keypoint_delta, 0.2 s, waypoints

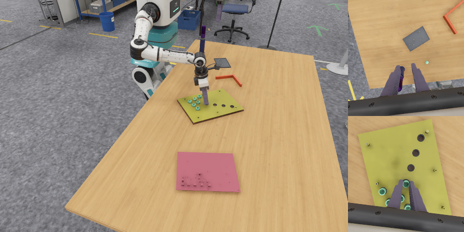R 182 748 1020, 22 98 1, 1 0 -100, 19. L 316 495 1647, 0 100 0, -33 0 -94, 32. Base. Camera 783, 0 64 76, 100 0 0

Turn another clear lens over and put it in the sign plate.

R498502500500500481500500519 L500500500 B500500500
